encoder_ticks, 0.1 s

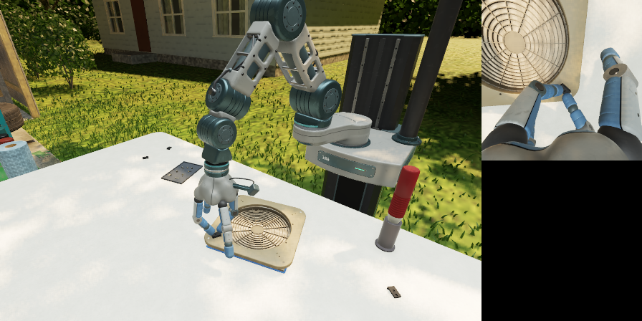R joints 23 -10 32 118 -5 25 16, 580 -122 51, 11 5 -99, 89 -45 8, 5, tips 0 -9 157, 98 0 156, 0 14 157, -98 0 156. Torso joints 583. Base. Camera 928 265 523, -67 -58 -47, -65 76 0
2310,1930,2409,3390,1996,2327,2233,5,0,-9,157,98,0,156,0,14,157,-98,0,156,583,0,0,2048

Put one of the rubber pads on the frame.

2310,1931,2414,3385,1993,2328,2232,0,0,1,151,97,0,156,0,-3,147,-98,0,156,583,0,0,2048
